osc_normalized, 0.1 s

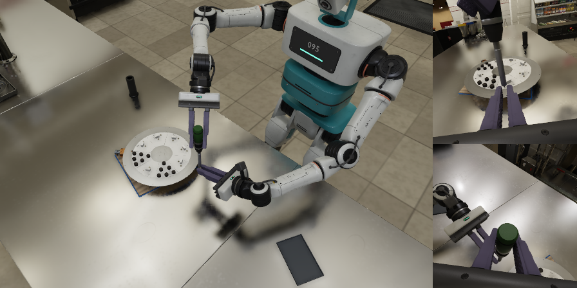R 646 -18 262, 47 52 -71, 74 -68 0, 30. L 632 -18 111, 16 -92 -35, -98 -17 0, 10. Base. Camera 1029 515 1025, -43 -49 -76, -77 64 1

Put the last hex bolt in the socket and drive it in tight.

[0.004, -0.011, 0.032, 0.000, 0.000, 0.000, 0.99, -0.003, 0.035, 0.006, 0.000, 0.000, 0.000, 0.85, 0.000, 0.000, 0.000]
